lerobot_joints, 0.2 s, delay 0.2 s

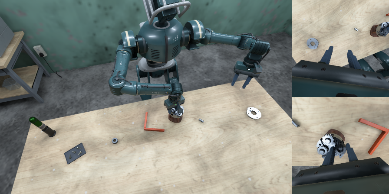R joints 88 20 -96 99 88 -84 66, 423 -26 101, -1 0 -100, 23 -97 0, 35. L joints 73 68 -48 108 92 -102 4, 443 327 267, 21 -15 -97, -57 -82 1, 46. Torso joints 340. Base. Camera 875 -250 907, -59 8 -80, 21 98 -5
{"right_j1.pos": 88.3, "right_j2.pos": 19.8, "right_j3.pos": -96.1, "right_j4.pos": 98.7, "right_j5.pos": 87.7, "right_j6.pos": -83.6, "right_j7.pos": 65.7, "right_grip.pos": 32, "left_j1.pos": 73.3, "left_j2.pos": 67.6, "left_j3.pos": -47.8, "left_j4.pos": 108.1, "left_j5.pos": 91.6, "left_j6.pos": -102.4, "left_j7.pos": 3.6, "left_grip.pos": 42, "t1.pos": 339.8, "forward.pos": 0.0, "left.pos": 0.0, "turn_left.pos": 0.0}

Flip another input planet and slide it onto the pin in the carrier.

{"right_j1.pos": 87.2, "right_j2.pos": 19.8, "right_j3.pos": -96.7, "right_j4.pos": 98.5, "right_j5.pos": 86.6, "right_j6.pos": -82.8, "right_j7.pos": 65.7, "right_grip.pos": 1, "left_j1.pos": 73.3, "left_j2.pos": 67.6, "left_j3.pos": -47.8, "left_j4.pos": 108.1, "left_j5.pos": 91.7, "left_j6.pos": -102.4, "left_j7.pos": 3.6, "left_grip.pos": 42, "t1.pos": 339.8, "forward.pos": 0.0, "left.pos": 0.0, "turn_left.pos": 0.0}
